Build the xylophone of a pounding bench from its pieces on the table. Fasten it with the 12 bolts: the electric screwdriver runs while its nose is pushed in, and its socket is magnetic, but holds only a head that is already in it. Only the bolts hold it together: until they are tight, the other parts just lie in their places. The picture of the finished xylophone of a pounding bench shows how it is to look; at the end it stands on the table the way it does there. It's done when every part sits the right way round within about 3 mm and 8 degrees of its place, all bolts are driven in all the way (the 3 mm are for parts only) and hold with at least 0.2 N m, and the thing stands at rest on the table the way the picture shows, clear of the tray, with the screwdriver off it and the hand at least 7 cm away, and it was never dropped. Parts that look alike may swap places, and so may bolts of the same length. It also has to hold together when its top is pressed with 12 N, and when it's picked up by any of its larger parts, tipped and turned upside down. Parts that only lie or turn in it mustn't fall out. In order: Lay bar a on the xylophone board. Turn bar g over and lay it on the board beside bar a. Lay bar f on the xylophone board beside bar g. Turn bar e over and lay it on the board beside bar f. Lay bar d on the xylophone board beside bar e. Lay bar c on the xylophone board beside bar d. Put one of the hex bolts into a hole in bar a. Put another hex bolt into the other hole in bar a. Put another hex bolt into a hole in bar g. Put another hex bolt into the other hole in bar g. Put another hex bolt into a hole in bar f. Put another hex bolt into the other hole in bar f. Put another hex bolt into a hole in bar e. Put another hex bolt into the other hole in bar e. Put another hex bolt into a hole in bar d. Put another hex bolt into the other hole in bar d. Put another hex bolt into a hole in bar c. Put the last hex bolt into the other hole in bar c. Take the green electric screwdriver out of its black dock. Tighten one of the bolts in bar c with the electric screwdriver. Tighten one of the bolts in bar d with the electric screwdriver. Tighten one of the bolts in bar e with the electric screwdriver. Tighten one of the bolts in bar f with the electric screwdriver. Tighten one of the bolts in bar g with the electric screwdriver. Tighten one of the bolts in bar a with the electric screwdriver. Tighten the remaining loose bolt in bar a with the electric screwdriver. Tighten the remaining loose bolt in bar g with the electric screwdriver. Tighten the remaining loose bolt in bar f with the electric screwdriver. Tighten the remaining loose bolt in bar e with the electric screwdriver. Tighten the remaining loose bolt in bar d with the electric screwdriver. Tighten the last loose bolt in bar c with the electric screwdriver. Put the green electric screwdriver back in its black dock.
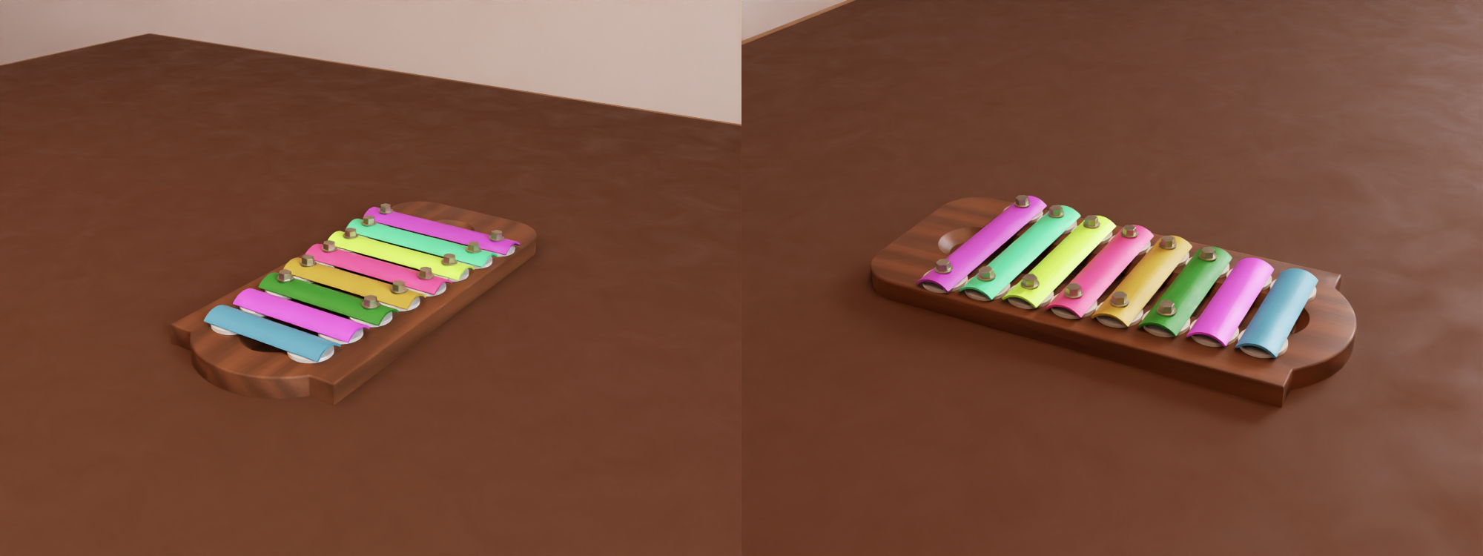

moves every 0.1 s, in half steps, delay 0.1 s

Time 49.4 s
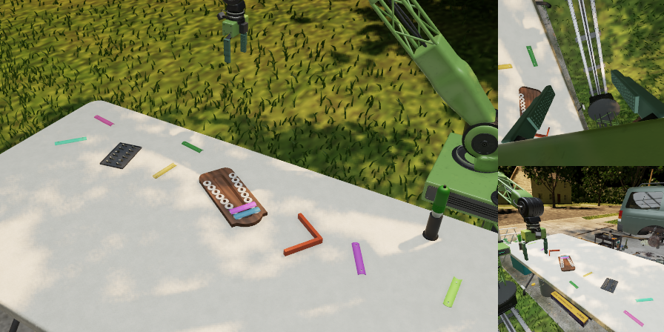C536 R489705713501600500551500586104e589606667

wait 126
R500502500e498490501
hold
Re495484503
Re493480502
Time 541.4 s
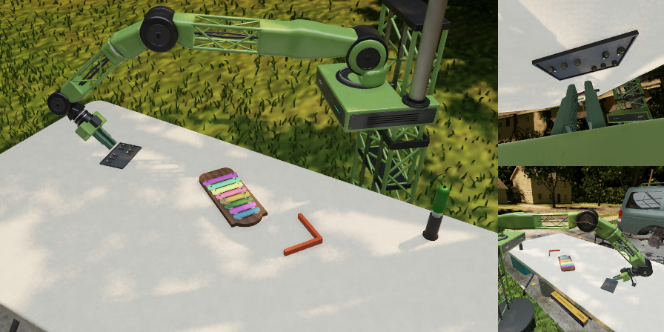C536 R378770651572565474534499594014e426662666

R486520513
R492514506
R493510502
R495508503
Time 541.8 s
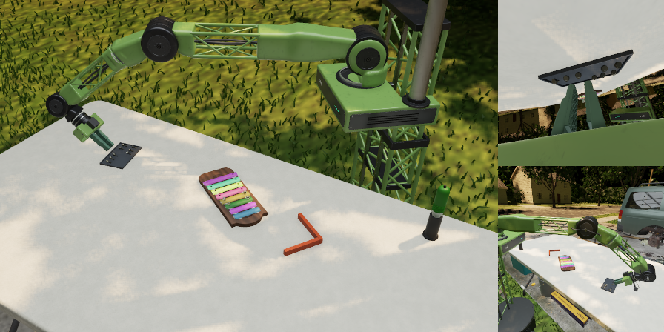C536 R375773652572564473536500593014e426668668

R496506501
R496502501
hold
R500502500
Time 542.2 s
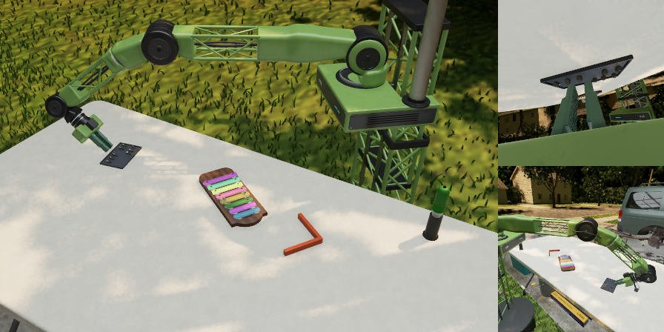C536 R374774653572564473536500593014e426671668

hold
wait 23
R507504496498498499500
R514508494498496499500
R516510494500496500500
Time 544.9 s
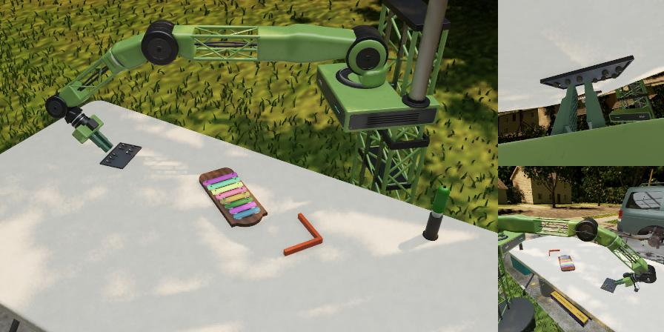C536 R376775652572563473535500594014e426671668

R514510495
R510508494
R505508495
R503506497
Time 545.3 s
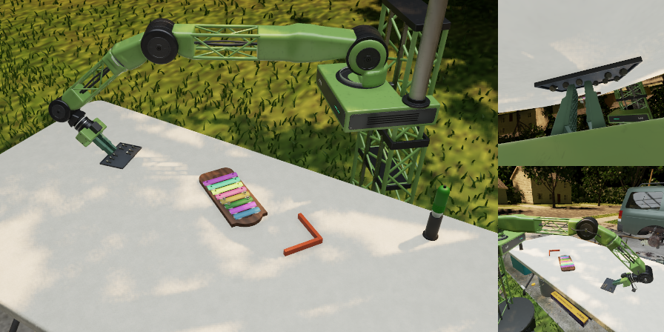C536 R378777651573564474534500594014e426669667

R502506499
hold
hold
hold
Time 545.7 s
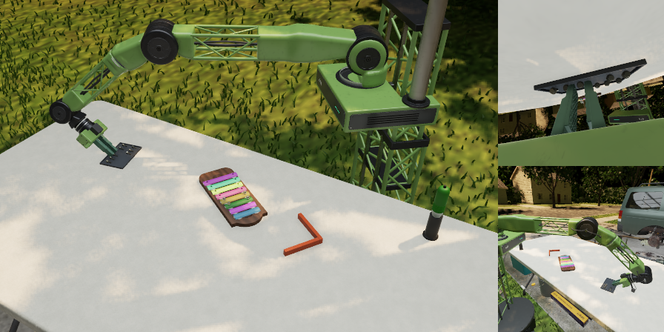C536 R379778651573564474534500594014e426670666

hold
hold
hold
R500500500500500500486
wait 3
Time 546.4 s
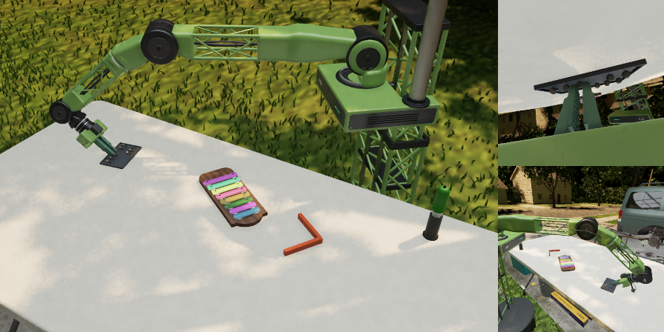C536 R379778651573564474534500594008e426670666

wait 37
R500498500
R504484499500498500500
R507468498501496502500
R514458495506490508500
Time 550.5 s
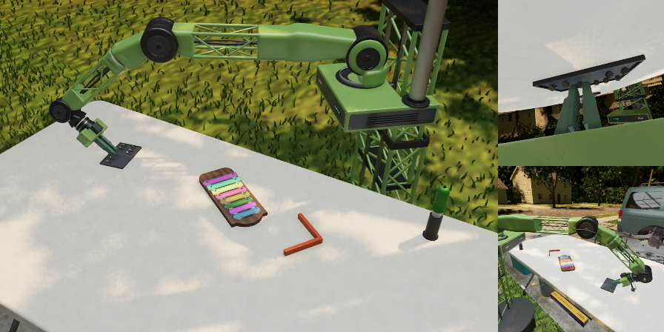C536 R379775651573564475533500595008e426668666

R521456493509482513500
R532460488510474515500
R542466485510470515500
R547476480511466513500
